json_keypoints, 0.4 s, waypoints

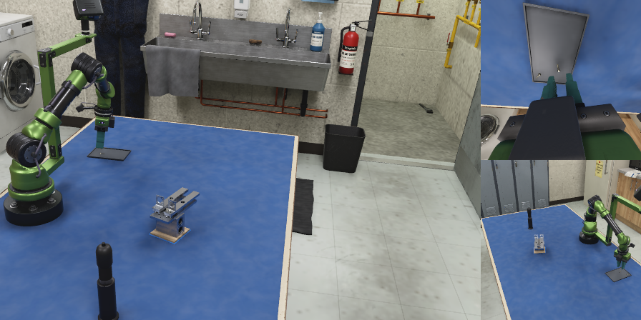R 29 451 52, -14 -4 -99, 33 -94 0, 22. Camera 770 -1210 832, -10 90 -42, 99 14 6
{"arm": {"points": [46.1, 456.1, 170.7, 22.4, 470.5, 52.1, 36.4, 430.8, 51.9]}}

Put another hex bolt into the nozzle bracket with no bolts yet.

{"arm": {"points": [32.4, 458.4, 148.8, 9.2, 473.4, 30.1, 22.2, 433.4, 30.0]}}
